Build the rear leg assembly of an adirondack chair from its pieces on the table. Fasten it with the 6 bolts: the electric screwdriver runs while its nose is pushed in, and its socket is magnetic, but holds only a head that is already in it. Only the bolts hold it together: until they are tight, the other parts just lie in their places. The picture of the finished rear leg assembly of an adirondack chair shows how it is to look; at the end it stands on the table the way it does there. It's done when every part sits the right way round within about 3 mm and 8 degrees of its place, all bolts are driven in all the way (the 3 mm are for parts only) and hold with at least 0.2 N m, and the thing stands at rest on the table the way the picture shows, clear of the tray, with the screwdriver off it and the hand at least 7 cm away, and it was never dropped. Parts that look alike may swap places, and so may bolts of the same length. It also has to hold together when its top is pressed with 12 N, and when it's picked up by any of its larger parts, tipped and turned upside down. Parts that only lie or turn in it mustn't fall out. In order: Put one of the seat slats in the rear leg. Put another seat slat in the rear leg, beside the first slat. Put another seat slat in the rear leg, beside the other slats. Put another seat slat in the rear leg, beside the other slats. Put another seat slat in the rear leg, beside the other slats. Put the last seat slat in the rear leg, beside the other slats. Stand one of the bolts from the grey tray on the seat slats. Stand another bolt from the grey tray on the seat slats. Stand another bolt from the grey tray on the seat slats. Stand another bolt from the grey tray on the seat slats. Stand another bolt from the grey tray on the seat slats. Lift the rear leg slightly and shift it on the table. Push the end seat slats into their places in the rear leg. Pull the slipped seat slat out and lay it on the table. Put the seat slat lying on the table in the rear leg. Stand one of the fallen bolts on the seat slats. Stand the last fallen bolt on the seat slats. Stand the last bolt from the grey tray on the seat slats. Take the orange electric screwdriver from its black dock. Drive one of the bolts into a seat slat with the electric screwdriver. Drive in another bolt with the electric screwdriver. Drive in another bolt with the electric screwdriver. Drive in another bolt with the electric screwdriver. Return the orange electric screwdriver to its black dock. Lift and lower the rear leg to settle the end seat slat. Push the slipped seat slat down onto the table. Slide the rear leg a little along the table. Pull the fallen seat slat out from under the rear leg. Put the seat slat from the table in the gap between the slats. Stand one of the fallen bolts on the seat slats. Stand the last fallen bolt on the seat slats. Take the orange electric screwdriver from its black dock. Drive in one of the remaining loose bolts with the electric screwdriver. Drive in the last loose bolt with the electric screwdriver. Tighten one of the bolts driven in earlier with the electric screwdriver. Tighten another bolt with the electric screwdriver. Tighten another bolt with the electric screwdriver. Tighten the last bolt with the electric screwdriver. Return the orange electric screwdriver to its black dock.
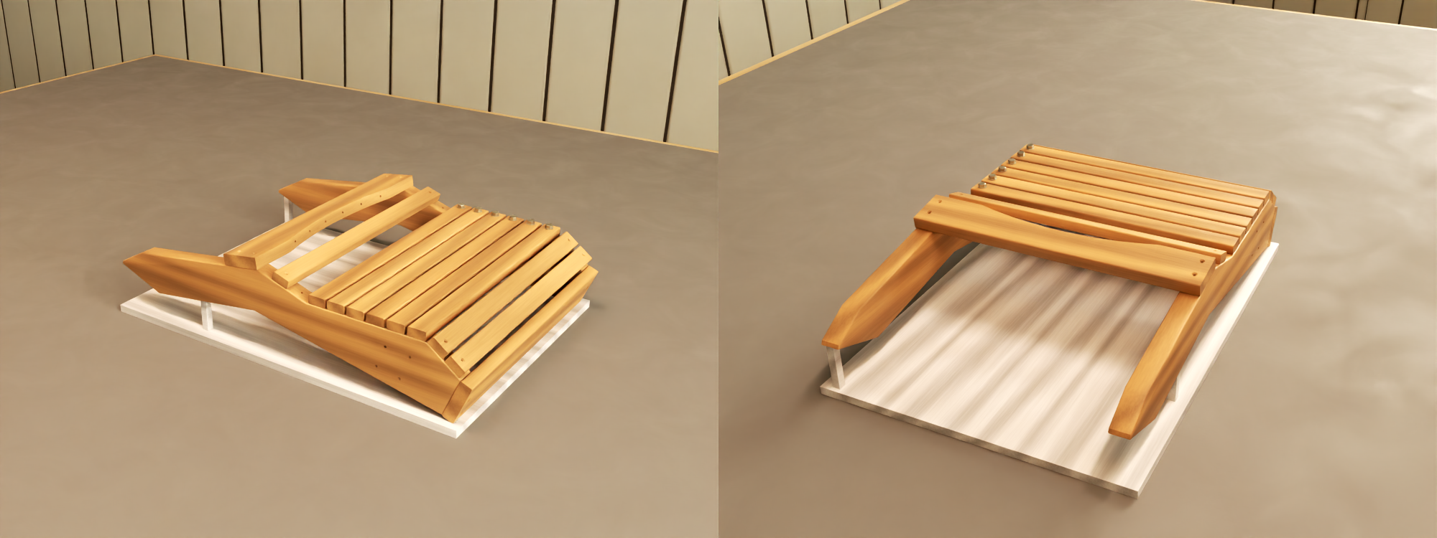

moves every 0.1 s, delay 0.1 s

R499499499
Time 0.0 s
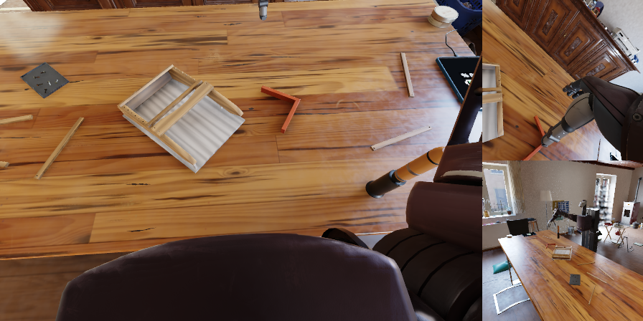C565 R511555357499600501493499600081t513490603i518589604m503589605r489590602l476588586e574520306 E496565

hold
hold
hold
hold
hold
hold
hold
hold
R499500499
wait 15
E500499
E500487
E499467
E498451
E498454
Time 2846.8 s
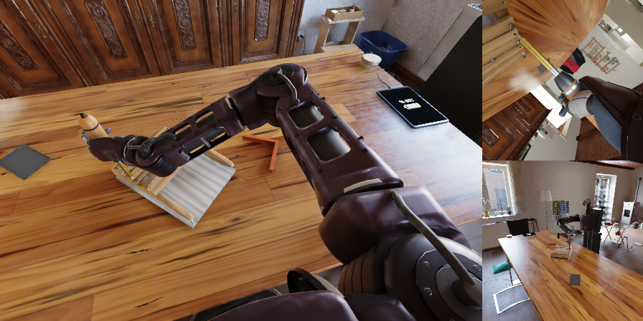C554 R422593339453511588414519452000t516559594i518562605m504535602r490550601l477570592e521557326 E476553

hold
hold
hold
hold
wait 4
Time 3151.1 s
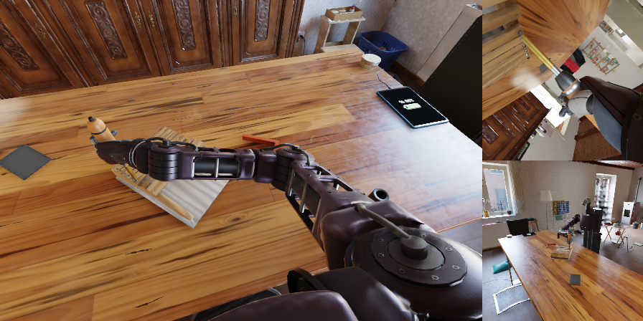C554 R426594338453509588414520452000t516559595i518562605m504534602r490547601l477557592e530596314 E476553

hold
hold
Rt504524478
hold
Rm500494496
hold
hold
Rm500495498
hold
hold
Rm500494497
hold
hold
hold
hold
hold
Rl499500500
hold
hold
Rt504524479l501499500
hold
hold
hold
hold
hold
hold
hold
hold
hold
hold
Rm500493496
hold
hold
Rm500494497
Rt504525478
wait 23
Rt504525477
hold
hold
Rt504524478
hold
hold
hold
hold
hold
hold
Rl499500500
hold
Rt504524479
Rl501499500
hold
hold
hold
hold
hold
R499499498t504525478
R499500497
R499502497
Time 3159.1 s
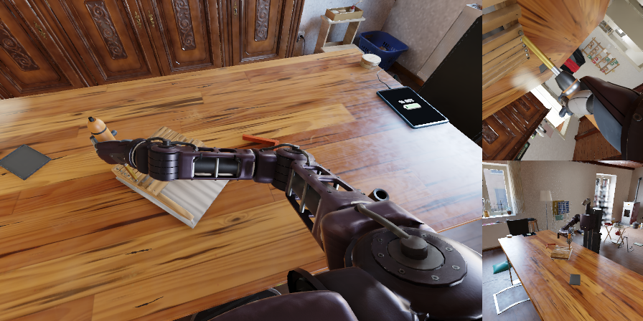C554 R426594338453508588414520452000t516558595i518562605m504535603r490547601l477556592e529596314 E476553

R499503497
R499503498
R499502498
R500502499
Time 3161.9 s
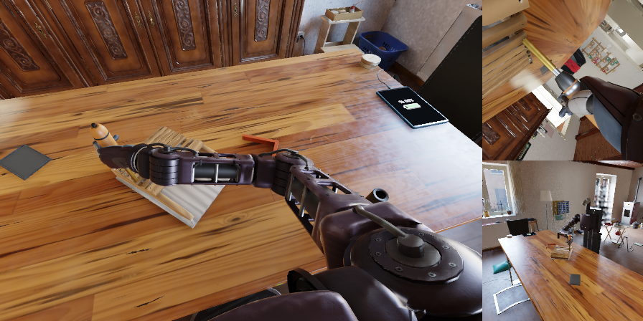C554 R425598338453509588414519453000t516559595i518562605m504535603r490547601l477556592e529598312 E476553

Rm500494497
R500504499
R500504499
hold
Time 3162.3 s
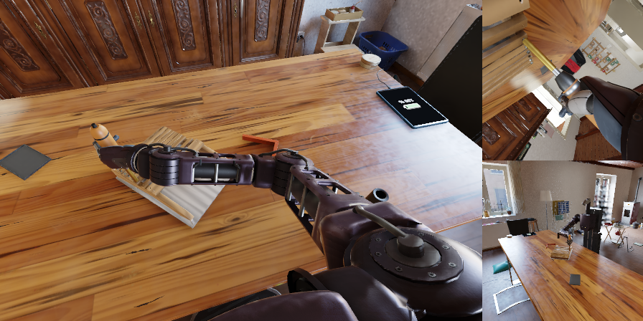C554 R425598338453509588414520453000t516559595i518562605m504535603r490547601l477556592e529598312 E476553

R499504499500501500500t504524479
R499504499
R499499499500500500500
Rt504525478
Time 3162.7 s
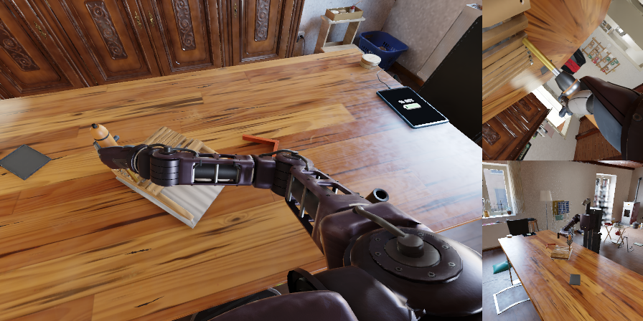C554 R425598338453509588414519453000t516558595i518562605m504535603r490547601l477556592e529599312 E476553

hold
hold
hold
hold
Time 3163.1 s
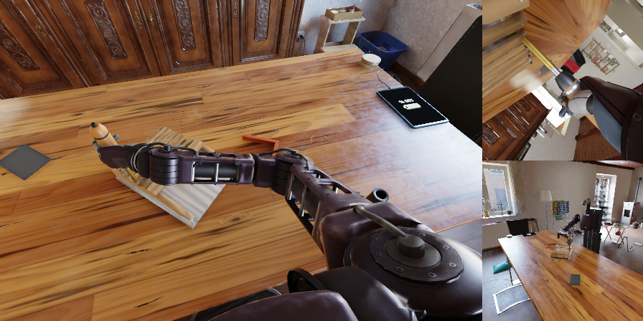C554 R425598338453509588414519452000t516558595i518562605m504535603r490547601l477556592e529598313 E476553

hold
hold
hold
hold
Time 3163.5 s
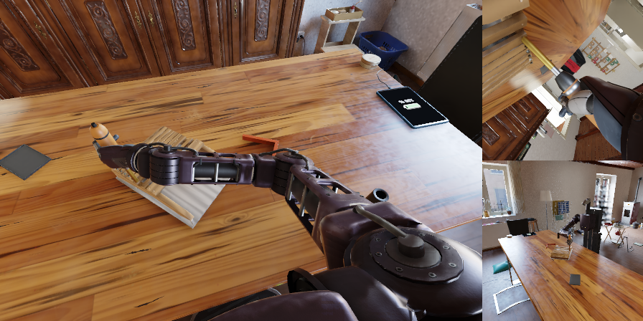C554 R425598338453509588414519452000t516558595i518562605m504535603r490547601l477556592e529598312 E476553

hold
hold
hold
hold
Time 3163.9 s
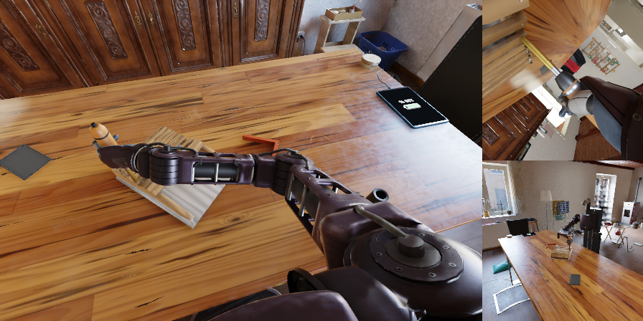C554 R425598338453509588414519452000t516558595i518562605m504535603r490547601l477556592e529598312 E476553

hold
hold
hold
hold
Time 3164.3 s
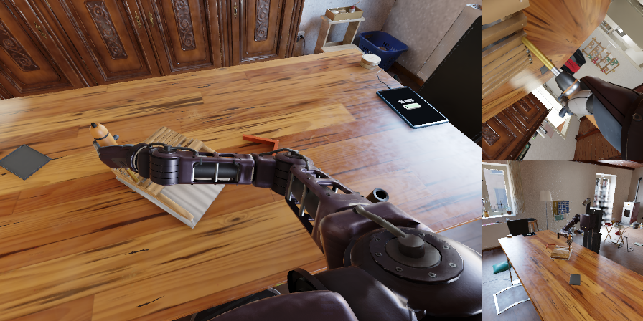C554 R425598338453509588414519452000t516558595i518562605m504535603r490547601l477556592e529598312 E476553

hold
hold
hold
hold
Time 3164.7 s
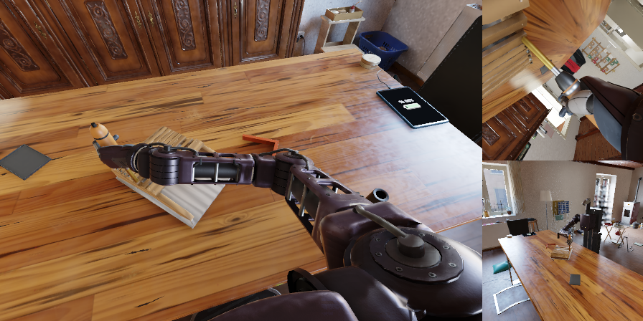C554 R425598338453509588414519452000t516558595i518562605m504535603r490547601l477556592e529598312 E476553

hold
hold
Rt505525477
hold
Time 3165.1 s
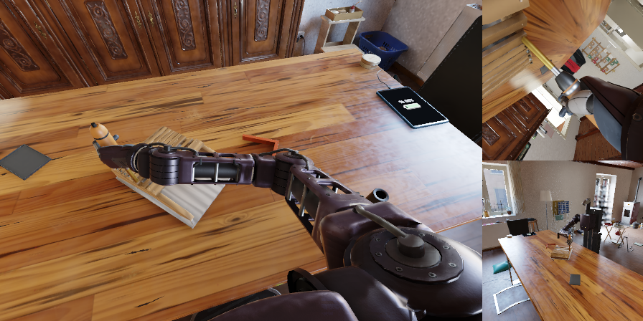C554 R425598338453509588414519452000t516558595i518562605m504535603r490547601l477556592e529598312 E476553

hold
Rt504524478
hold
hold
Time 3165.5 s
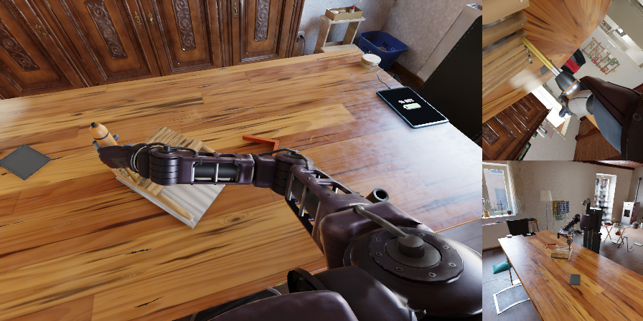C554 R425598338453509588414519452000t516559595i518562605m504535603r490547601l477556592e529598312 E476553

hold
hold
hold
hold
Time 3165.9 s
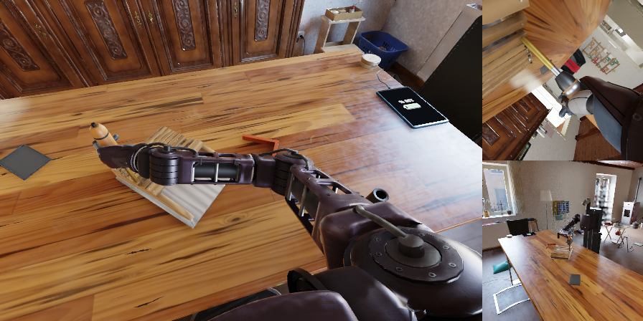C554 R425598338453509588414519452000t516559595i518562605m504535603r490547601l477556592e529598312 E476553

hold
hold
hold
hold
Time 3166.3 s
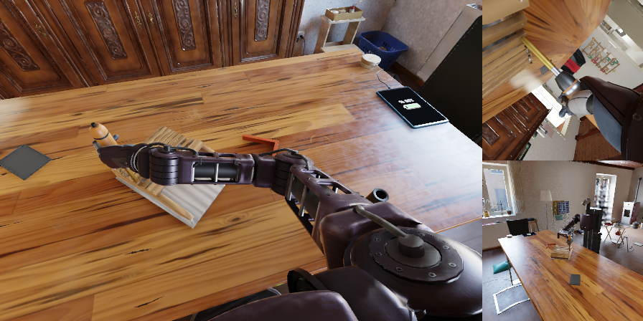C554 R425598338453509588414519452000t516559595i518562605m504535603r490547601l477556592e529598312 E476553

Rt504524479
hold
hold
hold
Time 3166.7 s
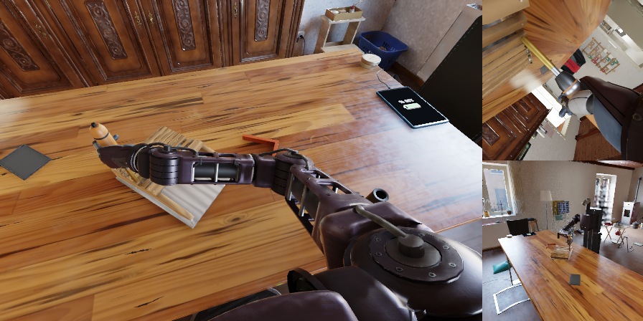C554 R425598338453509588414519452000t516558595i518562605m504535603r490547601l477556592e529598312 E476553

hold
hold
hold
Rt504525478
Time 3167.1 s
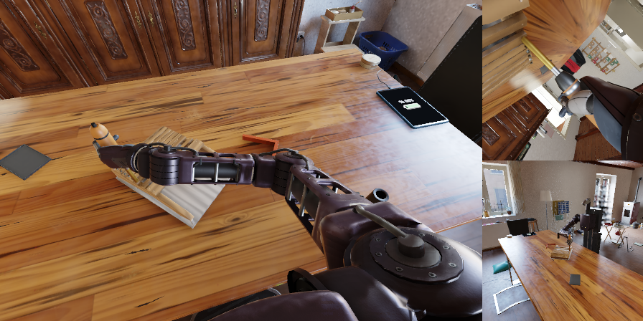C554 R425598338453509588414519452000t516558595i518562605m504535603r490547601l477556592e529598312 E476553

hold
hold
hold
hold
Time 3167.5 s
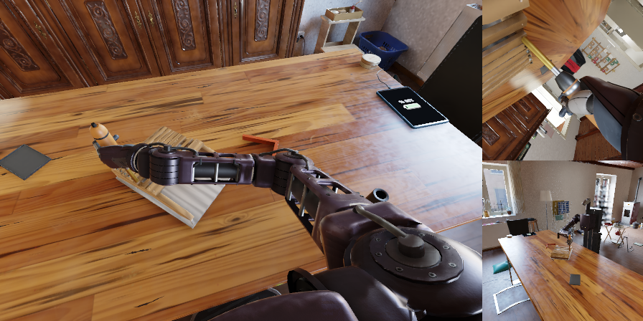C554 R425598338453509588414519452000t516558595i518562605m504535603r490547601l477556592e529598312 E476553

hold
hold
hold
hold
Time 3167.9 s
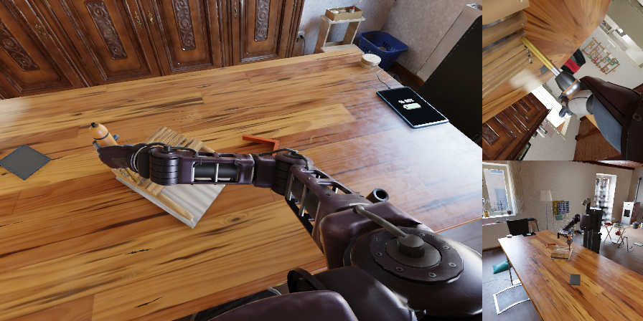C554 R425598338453509588414519452000t516558595i518562605m504535603r490547601l477556592e529598312 E476553

hold
hold
hold
hold
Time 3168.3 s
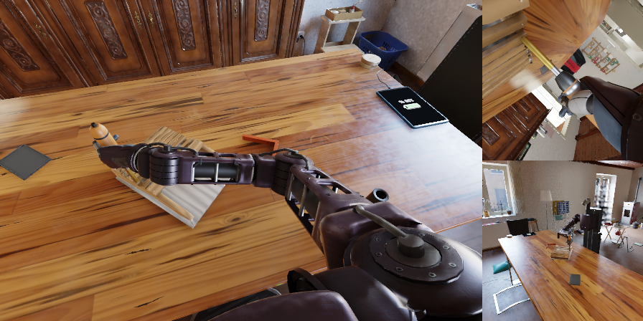C554 R425598338453509588414519452000t516558595i518562605m504535603r490547601l477556592e529598312 E476553

Rt505525477
hold
hold
Rt504524478
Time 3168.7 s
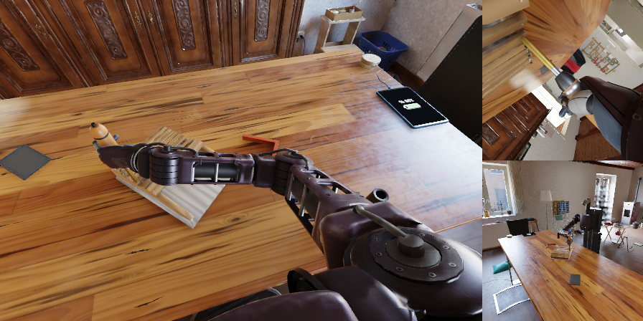C554 R425598338453509588414519452000t516559595i518562605m504535603r490547601l477556592e529598312 E476553

hold
hold
hold
hold
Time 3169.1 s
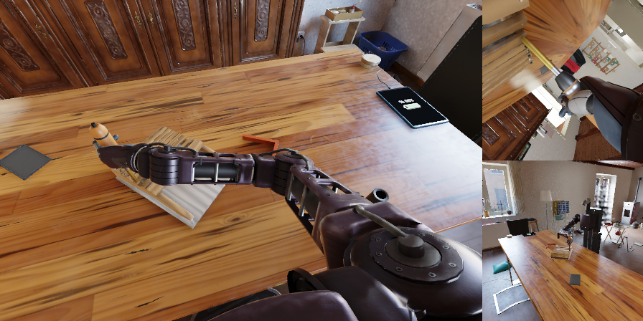C554 R425598338453509588414519452000t516559595i518562605m504535603r490547601l477556592e529598312 E476553

Rl501500500
Rm500493496
hold
hold
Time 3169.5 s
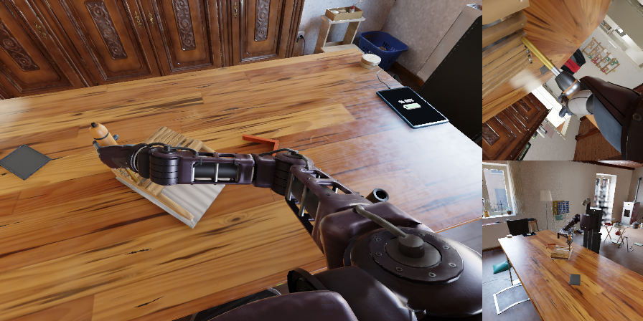C554 R425598338453509588414519452000t516559595i518562605m504535603r490547601l477556592e529598312 E476553

hold
Rm500494497
hold
Rt504524479
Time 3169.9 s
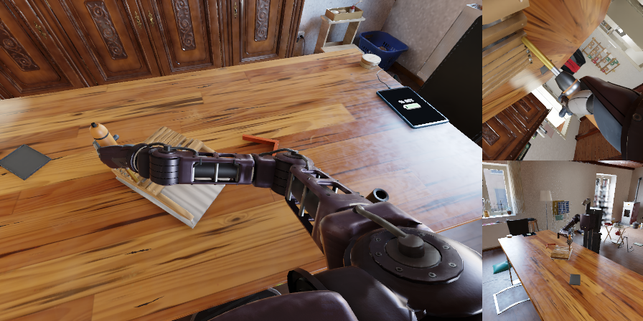C554 R425598338453509588414519452000t516559595i518562605m504535603r490547601l478556592e529598312 E476553

hold
hold
hold
hold
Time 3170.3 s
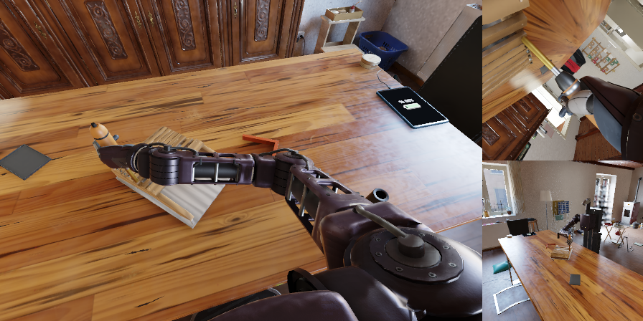C554 R425598338453509588414519452000t516558595i518562605m504535603r490547601l478556592e529598312 E476553

hold
Rl499500500
R499500499
R499499499
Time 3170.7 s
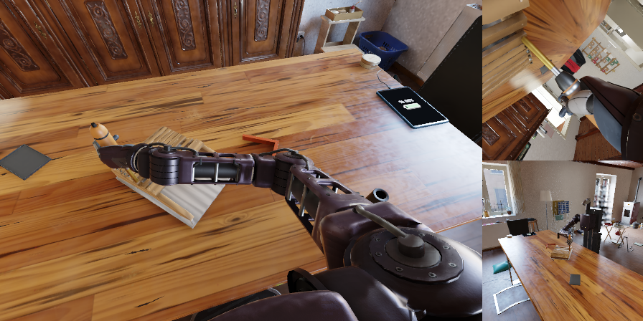C554 R425598338453509588414519452000t516558595i518562605m504535603r490547601l477556592e529598312 E476553

R500498499l501500500
R500496499l501499500
R500496498
R499495498l501500500
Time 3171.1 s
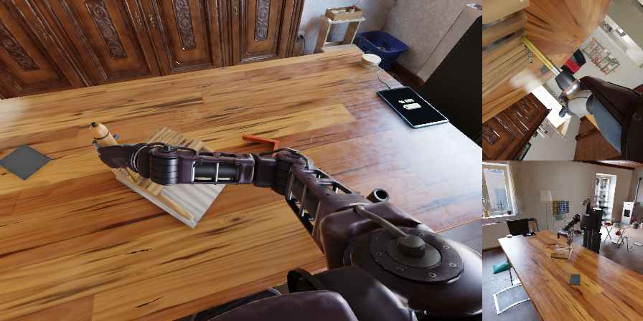C554 R426598338453509588414520452000t516558595i518562605m504535603r490547601l477557592e530598312 E476553

R499496498
R499497499
R500498499t505525478
R500498499
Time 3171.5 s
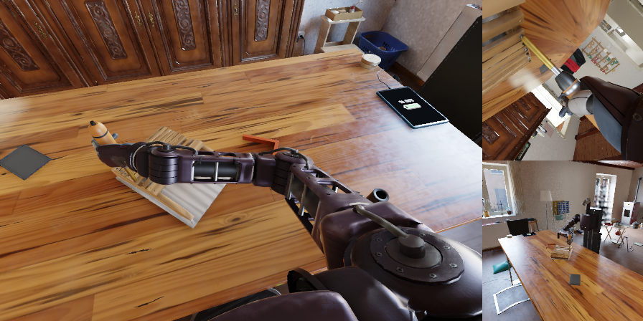C554 R425597338453509588414519453000t516558595i518562605m504535603r490547601l478557592e529598313 E476553

R500498499l499500500
hold
hold
Rl501500500
Rl501499500
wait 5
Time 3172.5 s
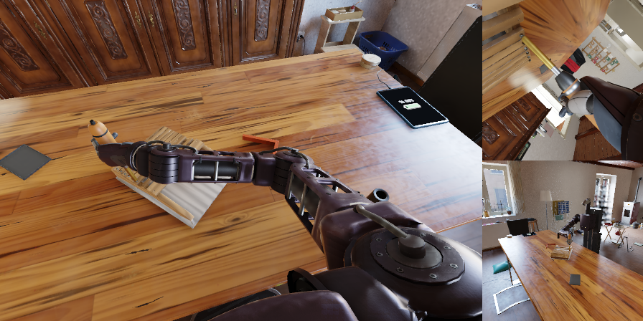C554 R426596338453509588414519453000t516558595i518562605m504535603r490547601l477556592e529597313 E476553

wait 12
R499498499
R499495498
R498493497t504525477
R494493495500499499500
R490495494
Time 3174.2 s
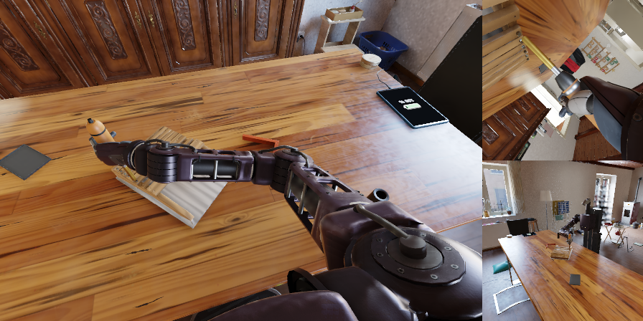C554 R425595338453509588414519453000t516558595i518562605m504535603r490547601l477556592e529597313 E476553

R489496494
R492498495t504524478
hold
R499499498
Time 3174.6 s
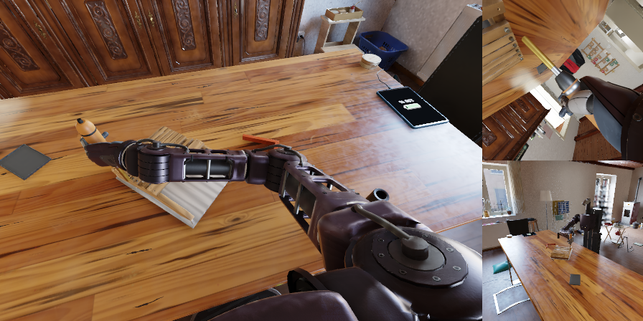C554 R422594336453509588415520452000t516559595i518562605m504535603r490547601l477556592e525596313 E476553

hold
hold
hold
hold
hold
hold
hold
hold
Rt504524479
hold
hold
hold
Rt504525478
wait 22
Rt504525477
hold
hold
Rt504524478
hold
hold
hold
hold
hold
hold
hold
hold
hold
hold
Rt504524479
hold
hold
hold
hold
hold
Rt504525478
hold
hold
hold
hold
hold
hold
hold
hold
hold
Rm500494497
hold
hold
hold
hold
hold
hold
hold
hold
hold
hold
hold
hold
hold
hold
hold
R499495498
R499490498t504525477
R499482498
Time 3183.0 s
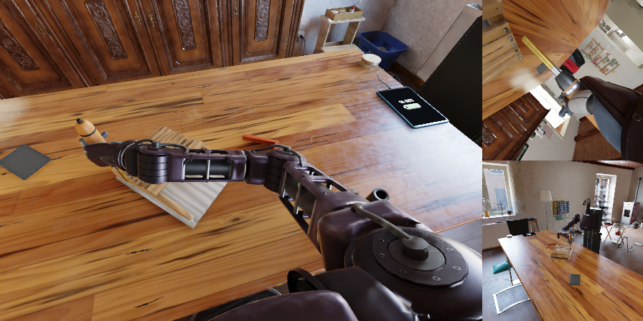C554 R422593336453509588415520452000t516558595i518562605m504535603r490547601l477556592e525596313 E476553

R500478499
R500479499t504524478i500485497
R500485499m500494496
R500492499
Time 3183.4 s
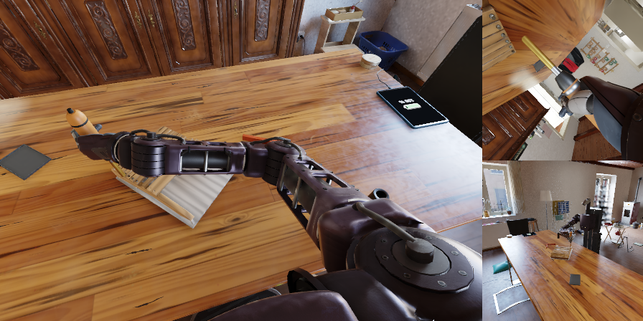C554 R421586336453509588415520452000t516559595i518562605m504535603r490547601l477556592e524592316 E476553

R500496499
Rm500495498
hold
hold
Rm500494497 B499499498
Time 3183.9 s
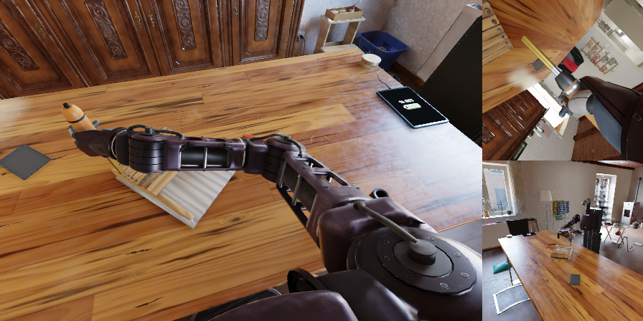C554 R422584336453509588415520452000t516559595i518562605m504535603r490547601l477556592e524591316 E476553

R499499498 B496493491
B491483478
B485472462
Rt504524479 B479462448
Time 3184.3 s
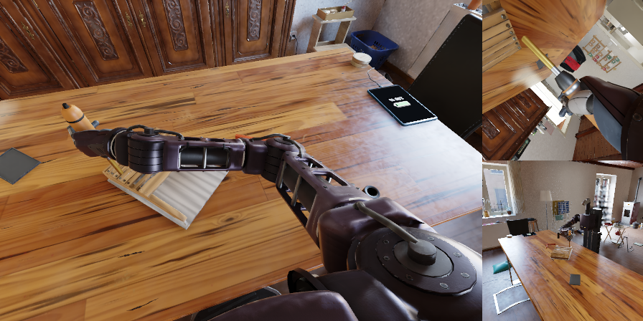C554 R422585336453509588415521452000t516559595i518562605m504535603r490547601l477556592e522591317 E476553

B474455438
B470450431
B467446425
B466444422
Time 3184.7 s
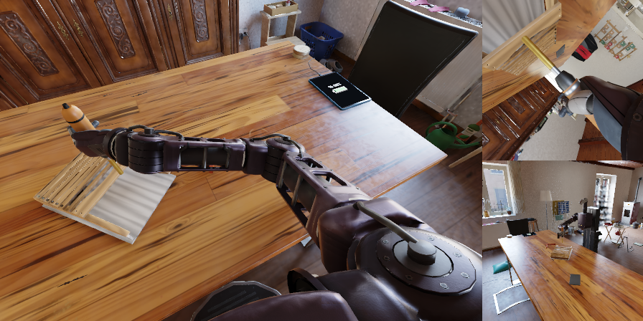C554 R422584335453509588415520452000t516558595i519562605m504535603r490547601l477556592e518591317 E476553

B467445423
B469448428
B472454436
B477461445
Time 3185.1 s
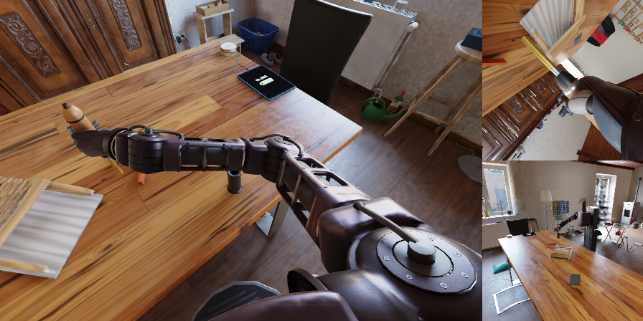C554 R421584336453509588415520452000t516558595i519562605m504535603r490547601l477556592e518591317 E476553

B482469457
B488479471
B495490486
hold
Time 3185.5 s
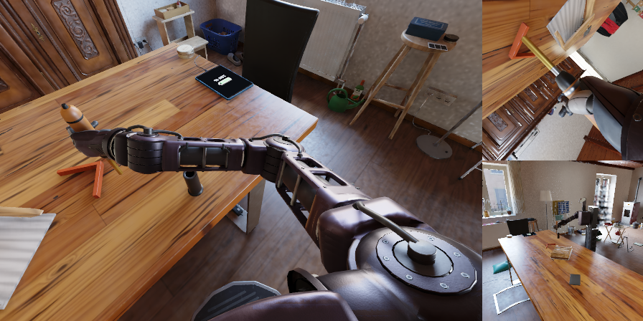C554 R421584336452509588415520452000t516558595i519562605m504535603r490547601l477556592e521591317 E476553

hold
hold
hold
hold
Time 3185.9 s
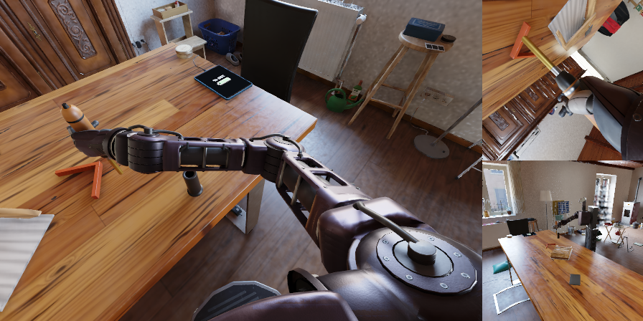C554 R421584336453509588415520452000t516558595i519562605m504535603r490547601l477556592e524591316 E476553

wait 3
Rl501500500
hold
Rm500493496
hold
R501499499
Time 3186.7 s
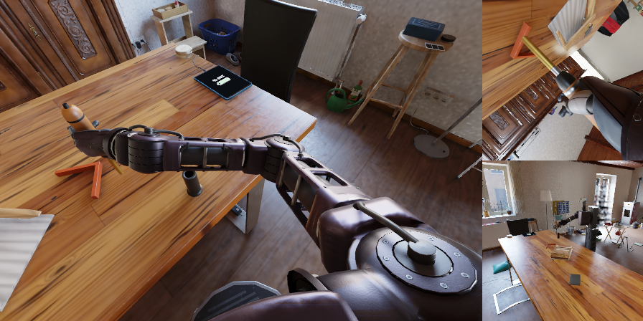C554 R421584336453509588415520452000t516558595i519562605m504535603r490547601l478556592e524591316 E476553

R502498499m500494497
R509497499
R516496499
R527496501500499500500
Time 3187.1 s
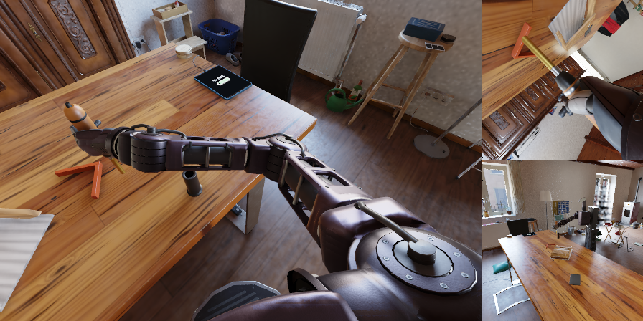C554 R424584336453509588415520452000t516558595i519562605m504535603r490547601l478556592e525590317 E476553

R535495503
R541495504500499500500
R542495502
R542495502500499500500
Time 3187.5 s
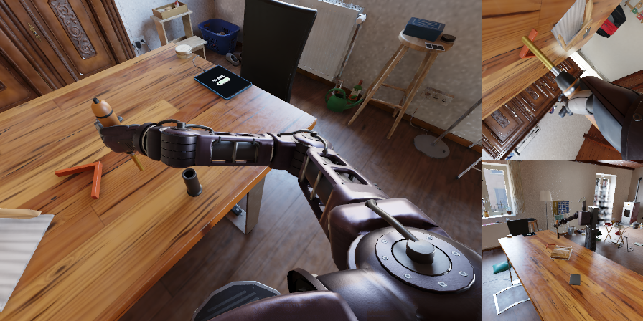C554 R437582337451508587415520451000t516558595i519562605m504535603r490547601l478556592e537589318 E476553

R542494501
R542494502499499500500
R541495502
R535498502500499500500
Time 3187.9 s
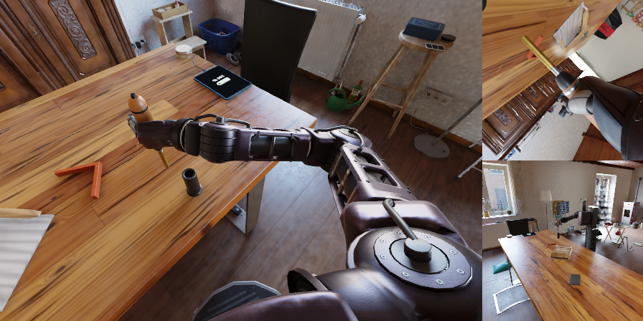C554 R454580338450508586416520449000t516558595i519562605m504535603r490547601l478556592e555586318 E476553

R528503502
R517509501
R508513501
R502513500
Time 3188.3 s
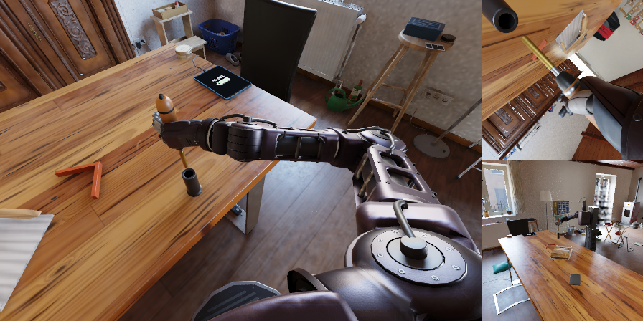C554 R463582339449508586416520449000t516558595i519562605m504535603r490547601l478556592e568583314 E476553

R500512500i499485497
R500507499
R499503499l499500500
R499500499
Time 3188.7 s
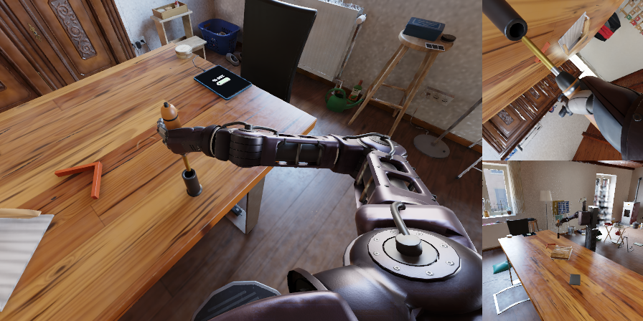C554 R464587340450508586416520449000t516558595i518562605m504535603r490547601l478556592e569586312 E476553

R499500499
Rl501500500
Rl501499500
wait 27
Rt503525478
hold
hold
hold
hold
hold
hold
hold
R499500499
R498503499
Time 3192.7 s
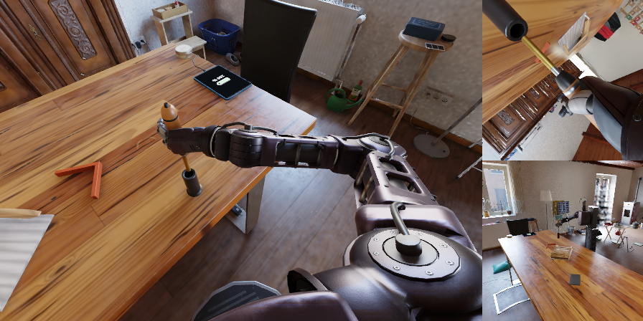C554 R464587340450508586416520449000t516558595i518562605m504535603r490547601l477556592e569586312 E476553

R497506498
R497510498
R497512498
R498516499
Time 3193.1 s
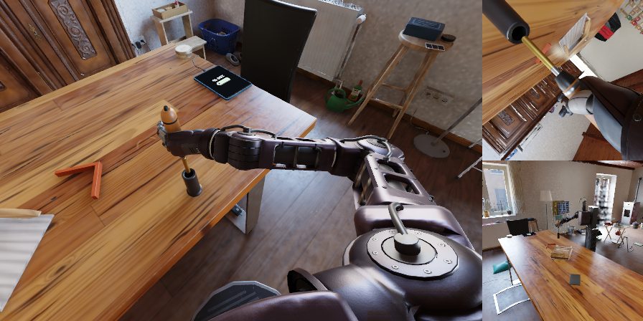C554 R463589339450508586416520449000t516558595i518562605m504535603r490547601l477556592e568588312 E476553

R498519499
R499521499
R500522499
R500522499
